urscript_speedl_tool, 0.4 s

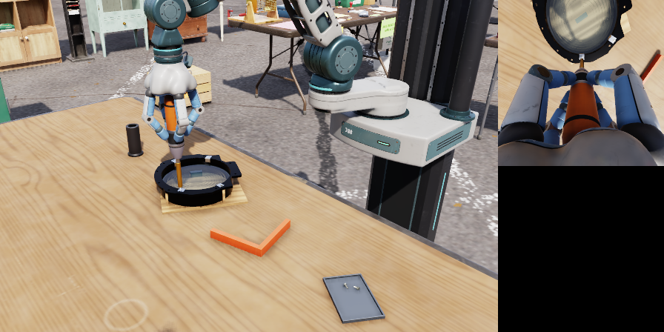R -167 385 941, 0 100 0, 48 0 -88, 28, tips 0 -23 156, 25 0 156, 0 23 157, -22 0 157. Base. Camera 1354, 0 45 89, 100 0 0

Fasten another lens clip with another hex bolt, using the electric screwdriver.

speedl(in_tool([-0.001, -0.001, 0.008, 0.00, 0.00, 0.00]), a=5)
rq_move(235)
set_thumb([0.000, 0.000, 0.000])
set_index([0.000, 0.000, 0.000])
set_middle([0.000, 0.000, 0.000])
set_ring([0.000, 0.000, 0.000])
set_base([0.000, 0.000, 0.000])
